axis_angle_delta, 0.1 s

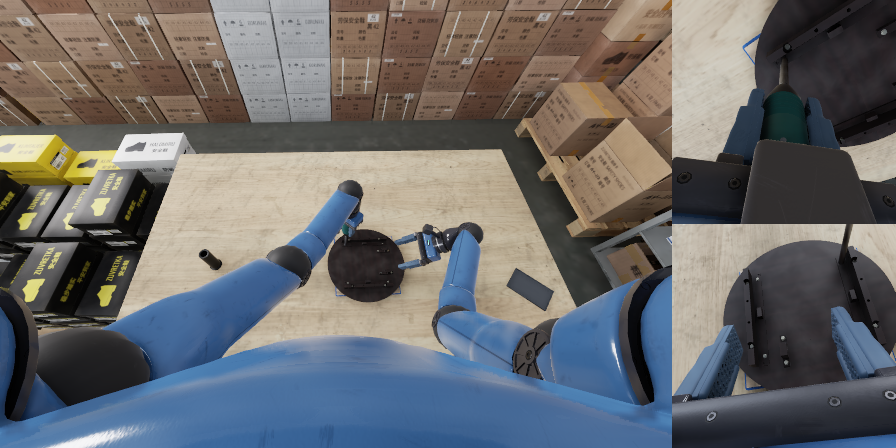R 444 -234 172, 0 78 -62, 100 0 0, 80. L 554 -52 159, 0 0 -100, -66 -75 0, 36. Base. Camera 96 -2 993, 50 -1 -87, -2 -100 0

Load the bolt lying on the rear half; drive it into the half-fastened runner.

right position: 0.1 0.0 0.0; rotation: 0.57 0.58 0.58 0.1
left position: -0.1 0.1 -0.4; rotation: 0.44 0.17 -0.88 0.1; gripper: 2.7
base: 0.0 0.0 0.0
